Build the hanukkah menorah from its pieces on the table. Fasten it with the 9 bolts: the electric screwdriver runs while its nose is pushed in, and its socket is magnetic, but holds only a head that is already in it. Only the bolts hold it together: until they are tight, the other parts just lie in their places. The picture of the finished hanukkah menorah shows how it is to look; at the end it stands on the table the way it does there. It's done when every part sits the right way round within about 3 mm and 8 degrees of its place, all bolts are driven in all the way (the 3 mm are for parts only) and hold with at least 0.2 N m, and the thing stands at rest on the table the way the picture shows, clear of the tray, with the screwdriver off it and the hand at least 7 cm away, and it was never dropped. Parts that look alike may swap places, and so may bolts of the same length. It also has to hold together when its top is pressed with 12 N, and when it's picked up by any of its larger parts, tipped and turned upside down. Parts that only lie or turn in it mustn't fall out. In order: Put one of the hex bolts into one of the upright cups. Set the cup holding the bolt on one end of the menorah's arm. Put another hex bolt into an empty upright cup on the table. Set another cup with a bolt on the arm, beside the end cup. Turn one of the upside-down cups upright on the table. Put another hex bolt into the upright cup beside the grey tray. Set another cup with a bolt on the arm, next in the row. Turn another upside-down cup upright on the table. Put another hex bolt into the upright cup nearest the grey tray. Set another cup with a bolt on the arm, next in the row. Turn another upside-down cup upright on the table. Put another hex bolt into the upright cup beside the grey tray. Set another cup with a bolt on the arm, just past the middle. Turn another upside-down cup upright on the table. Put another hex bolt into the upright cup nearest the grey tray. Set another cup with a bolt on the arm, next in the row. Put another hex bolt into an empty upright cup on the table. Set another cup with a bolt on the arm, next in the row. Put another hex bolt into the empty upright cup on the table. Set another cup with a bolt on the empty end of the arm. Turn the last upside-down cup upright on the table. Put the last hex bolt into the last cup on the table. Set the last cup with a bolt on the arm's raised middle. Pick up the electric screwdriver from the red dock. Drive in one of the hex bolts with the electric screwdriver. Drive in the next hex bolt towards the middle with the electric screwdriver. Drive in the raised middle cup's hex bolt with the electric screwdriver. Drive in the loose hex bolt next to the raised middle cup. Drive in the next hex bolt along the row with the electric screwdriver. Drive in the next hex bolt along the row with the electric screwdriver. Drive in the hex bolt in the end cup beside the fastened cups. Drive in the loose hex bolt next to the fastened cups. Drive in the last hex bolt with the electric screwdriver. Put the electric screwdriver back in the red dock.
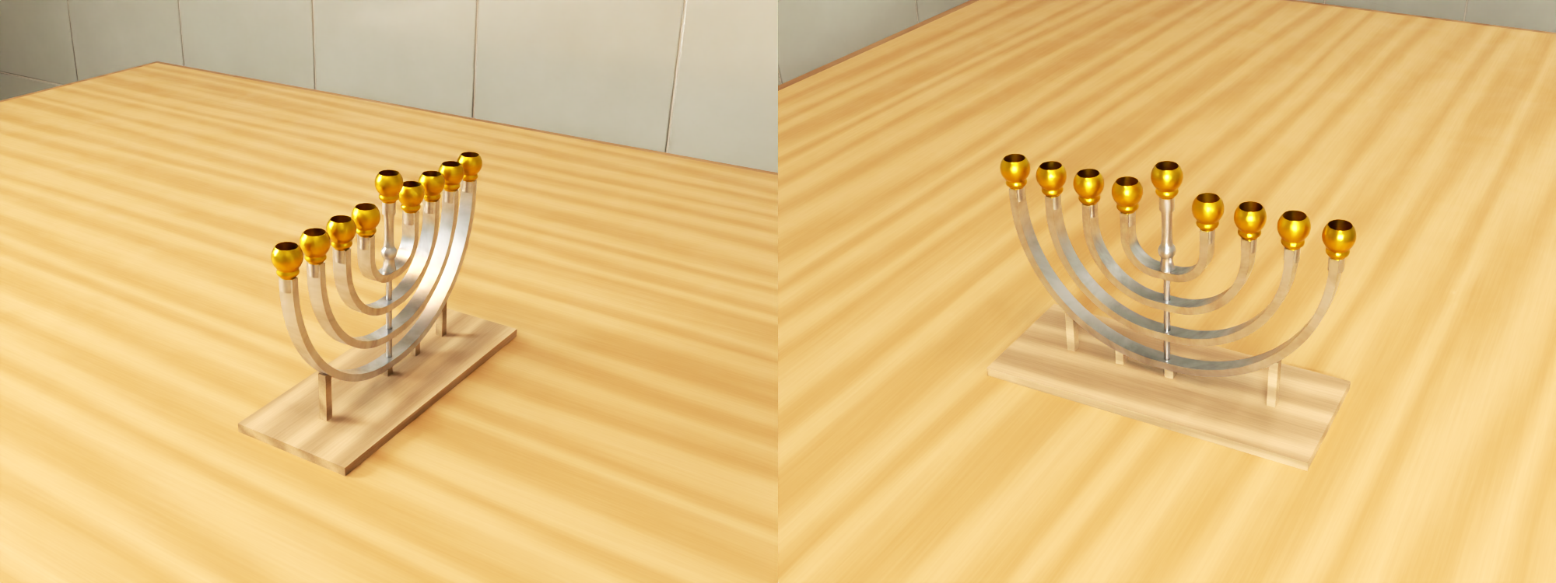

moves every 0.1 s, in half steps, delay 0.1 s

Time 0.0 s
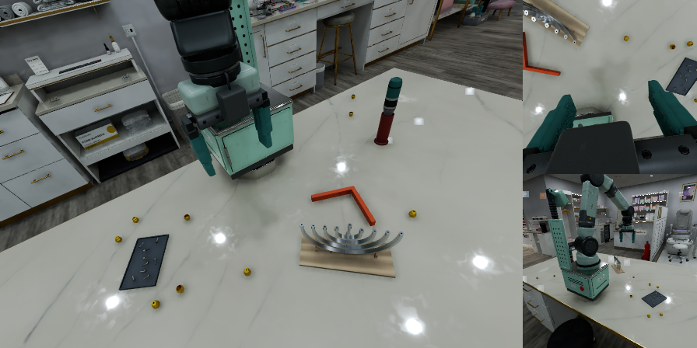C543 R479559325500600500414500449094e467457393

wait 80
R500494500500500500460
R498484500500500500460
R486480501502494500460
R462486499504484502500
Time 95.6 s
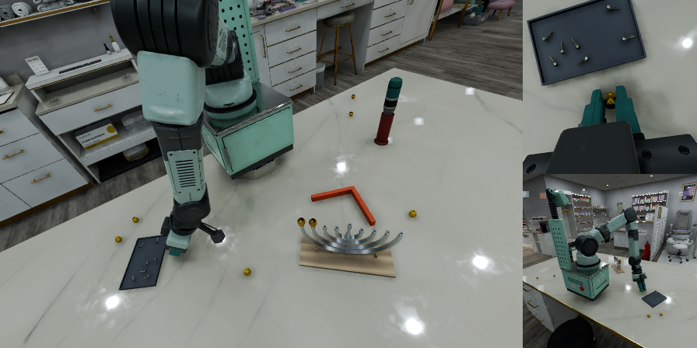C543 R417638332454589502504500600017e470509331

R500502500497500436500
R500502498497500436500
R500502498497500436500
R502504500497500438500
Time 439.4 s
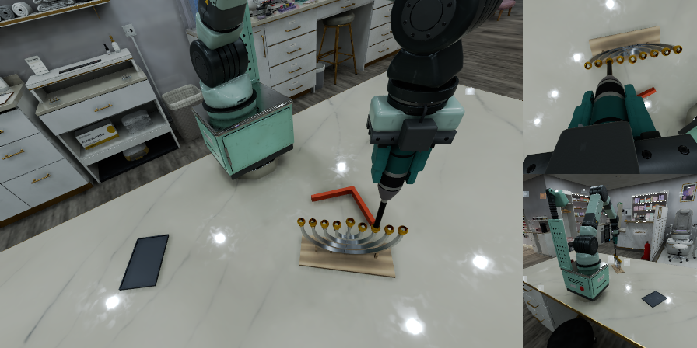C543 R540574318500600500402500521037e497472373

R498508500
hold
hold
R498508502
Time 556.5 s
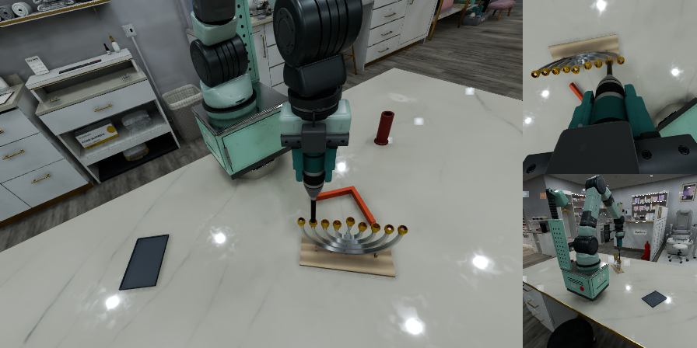C543 R510575324500600500402500517037e485463382

R494466500
R486476501500504500500
R474486504500512500500
R467498508500514500500
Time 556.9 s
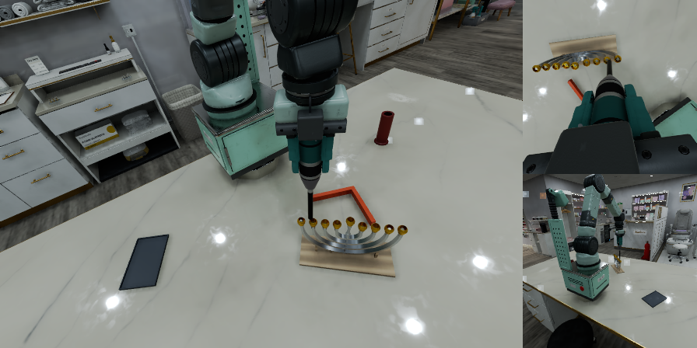C543 R508569325500600500401500516037e482462385

R477506506
R490508501500504500500
hold
R498500500
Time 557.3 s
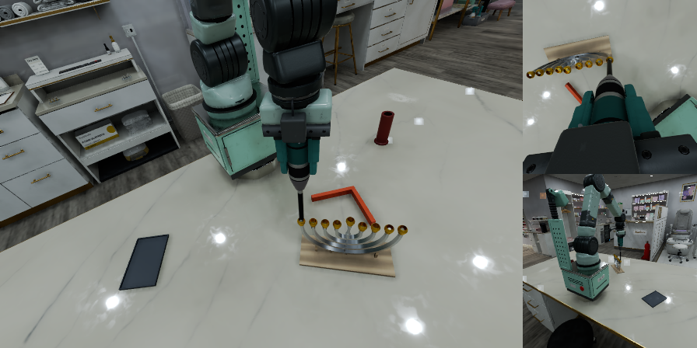C543 R504571325500600500402500522037e481461385

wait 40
R500500500
R500504500
R500506500
R500504500
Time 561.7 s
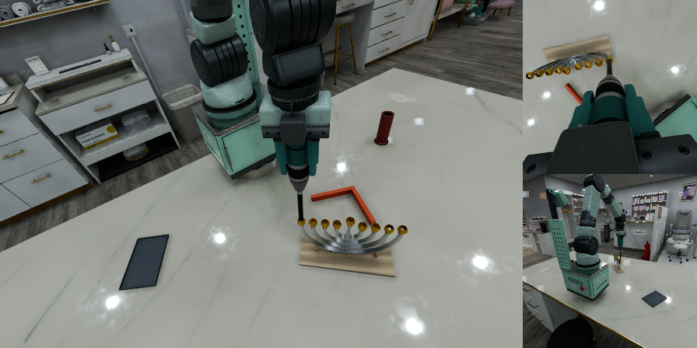C543 R503572325500600500402500522037e481461385

hold
hold
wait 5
R500500500
R500504500
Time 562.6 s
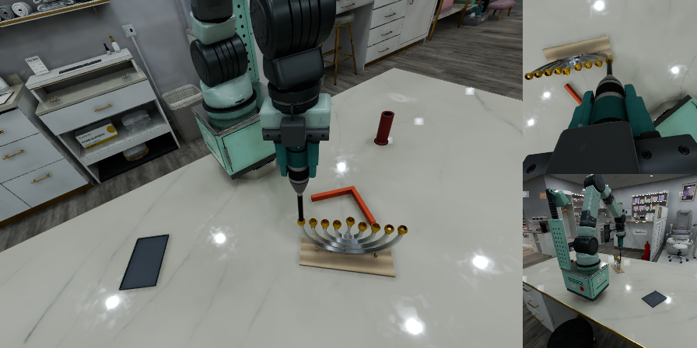C543 R503572325500600500402500522037e481461385

R500504500
R500502500
hold
hold
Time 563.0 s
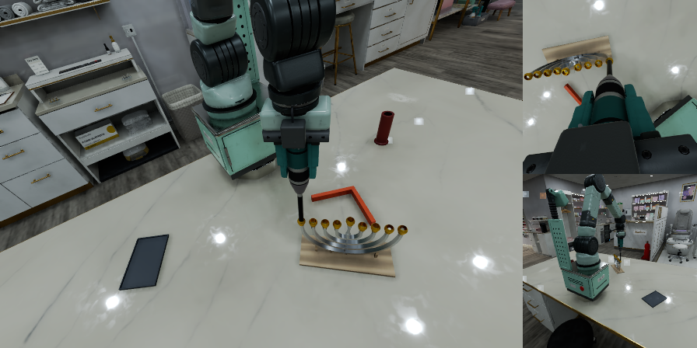C543 R503573326500600500402500522037e481462384

R502502500
hold
R500502500
R498504500
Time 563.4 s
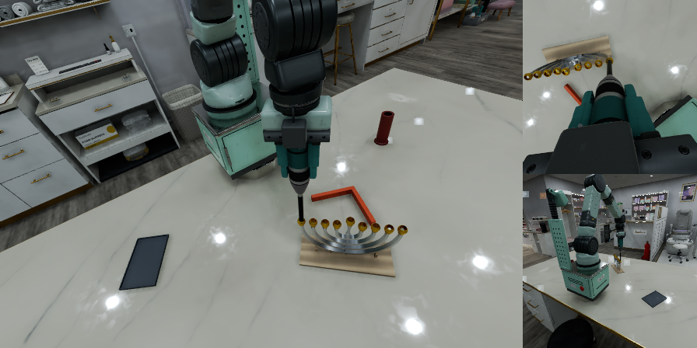C543 R504573326499600500402499522037e482462384

hold
R500506502
R500506502
R500508502
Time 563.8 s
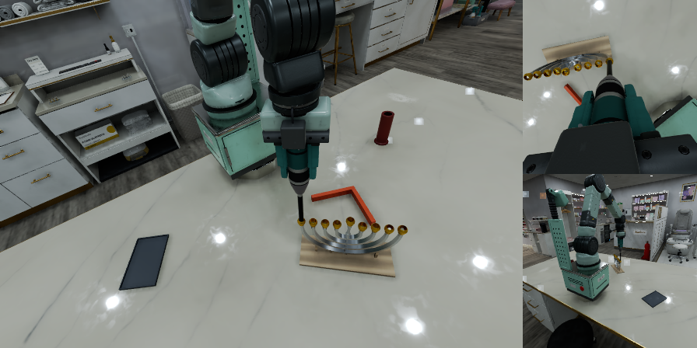C543 R503573326500600500402500522037e482462384

hold
hold
hold
hold
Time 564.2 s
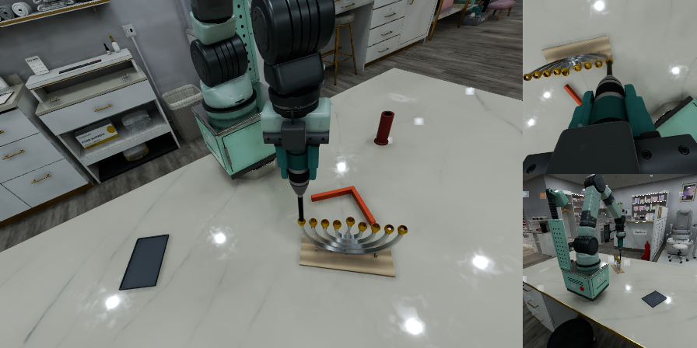C543 R504574326500600500402500522037e482462384

hold
hold
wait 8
R500504500
R500506500
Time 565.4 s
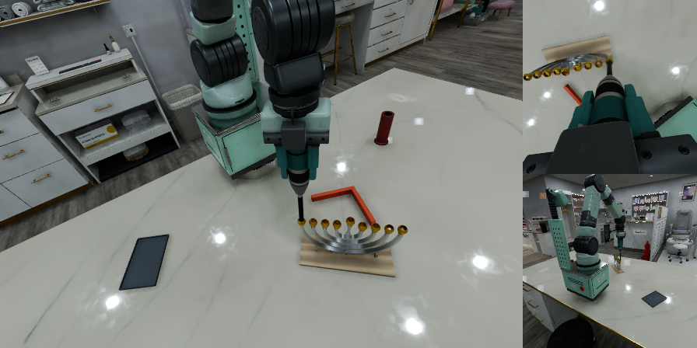C543 R504574326500600500402500522037e482462384

hold
R500506502
hold
hold
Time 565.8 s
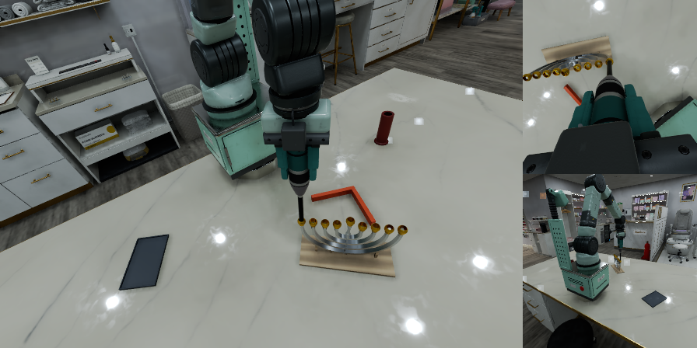C543 R504574326500600500402500522037e482462384

R498506500
hold
hold
hold
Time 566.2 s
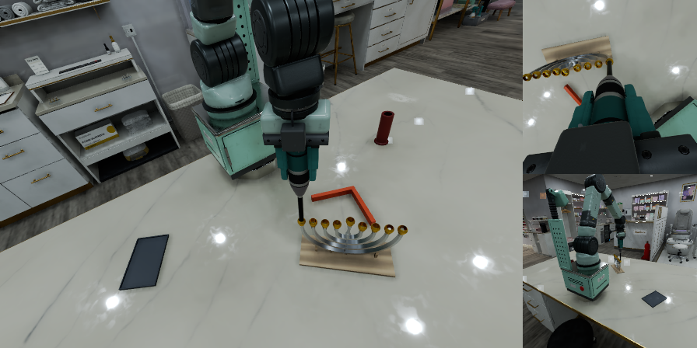C543 R503574326500600500402500521037e482462383

hold
hold
hold
hold
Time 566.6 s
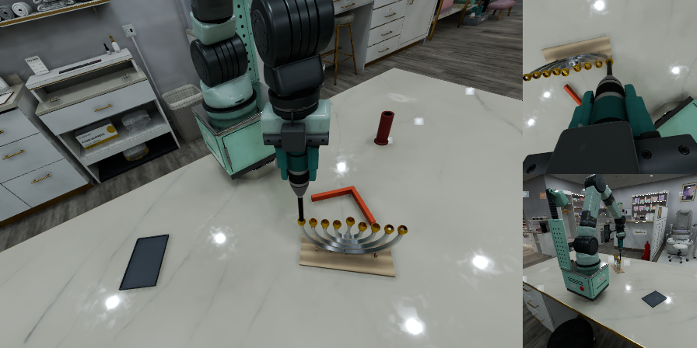C543 R504574326500600500402500521037e482462383

hold
hold
hold
hold
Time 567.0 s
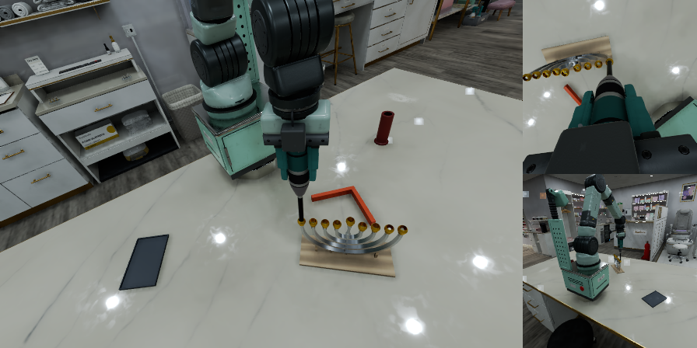C543 R504574326500600500402500521037e482462383

hold
R502506502
hold
hold
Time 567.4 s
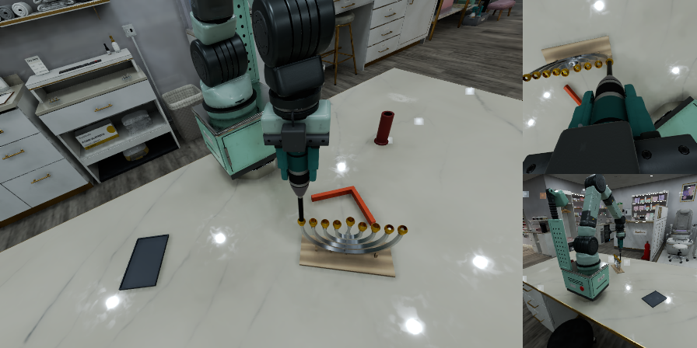C543 R504575326500600500402500522037e482462383

R500506500
hold
hold
hold
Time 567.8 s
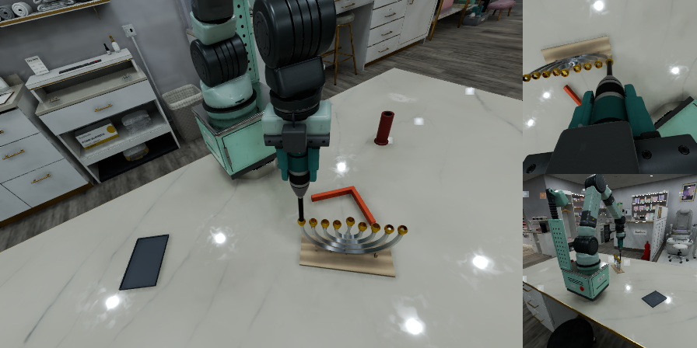C543 R504575326500600500402500522037e482462383

hold
R500506502
hold
hold
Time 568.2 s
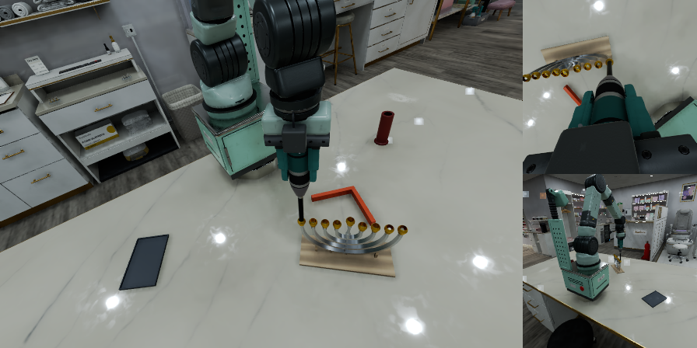C543 R504575326500600500402500522037e482462383

hold
R500506500
hold
hold
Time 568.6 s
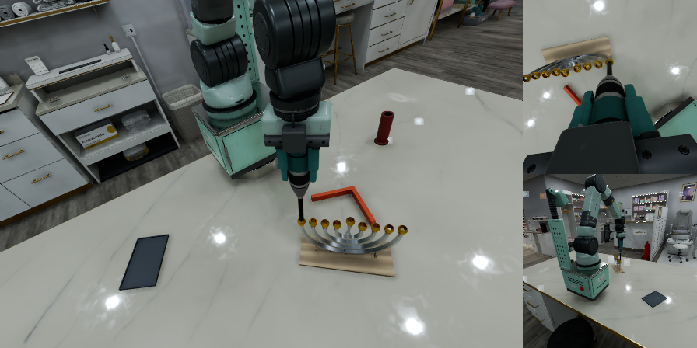C543 R504575326500600500402500521037e482462383

hold
R500506502
hold
hold
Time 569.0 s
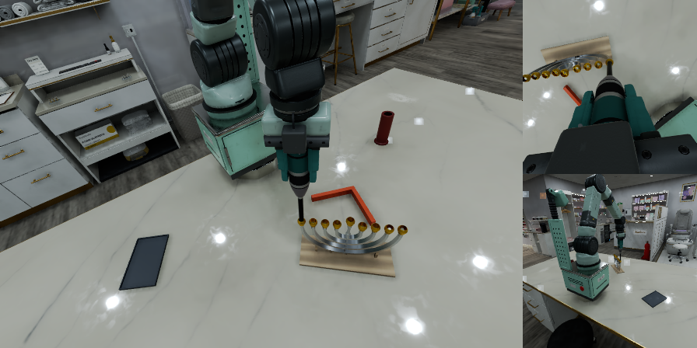C543 R504575326500600500402500521037e482462383

R500506500
hold
hold
hold
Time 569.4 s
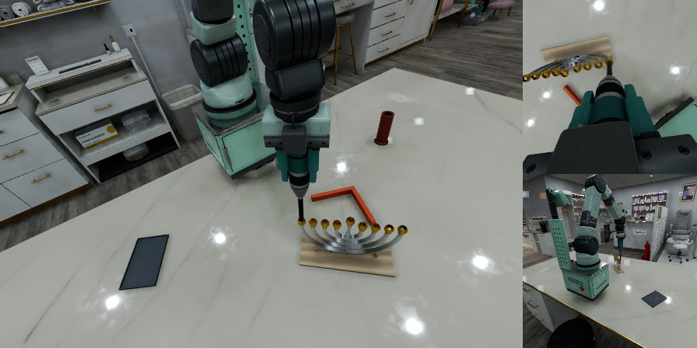C543 R504575326500600500402500521037e482462383

hold
hold
hold
hold
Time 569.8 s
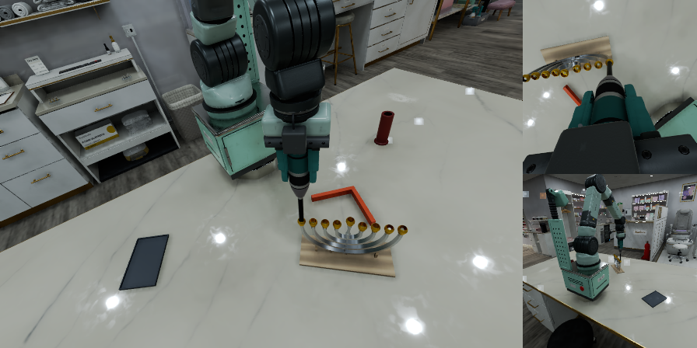C543 R504575326500600500402500521037e482462383

hold
hold
hold
hold
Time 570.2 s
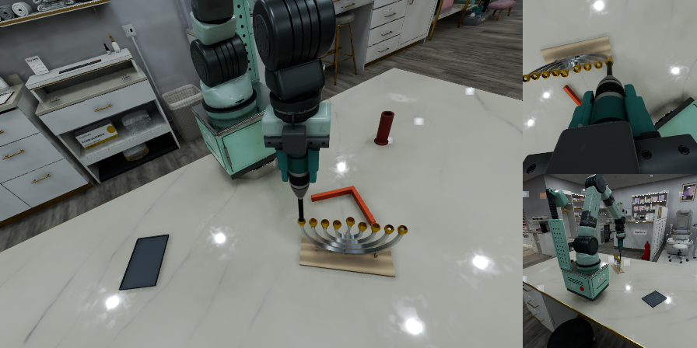C543 R504575326500600500402500521037e482462383

hold
hold
hold
hold
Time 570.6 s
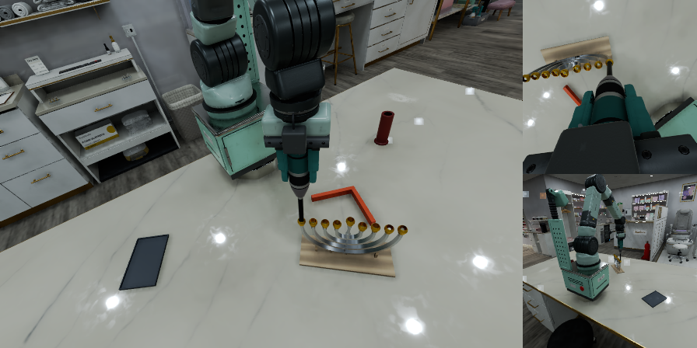C543 R504575326500600500402500521037e482462383

hold
R500502500500496500500
R500498500500494500500
R500486500500490500500
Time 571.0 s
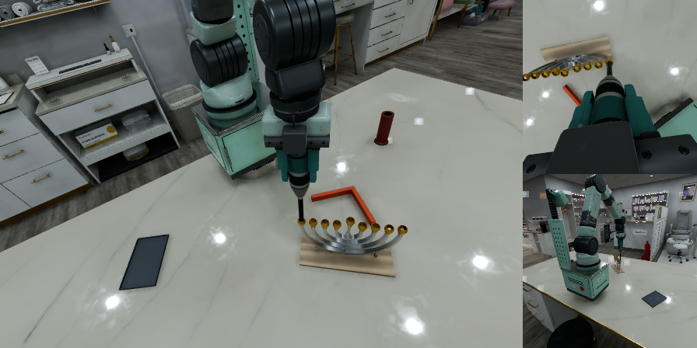C543 R504575326500600500402500520037e482462383

R500474500500486500500
R500474498500490500500
hold
R500496500
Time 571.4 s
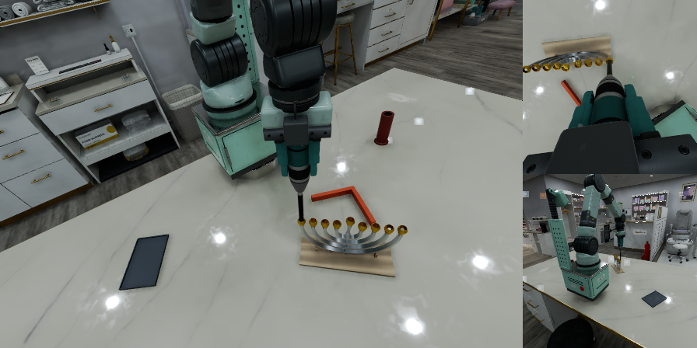C543 R504571325500600500401500513037e481461385

hold
hold
R500492500
R500480500
R508470499
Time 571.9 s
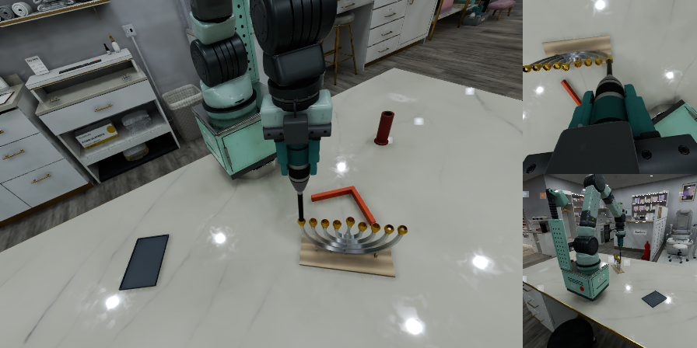C543 R504571326500600500401500513037e481461385

R533470492500502500500
R559476486
R577488484500504500500
R586494482500506500500
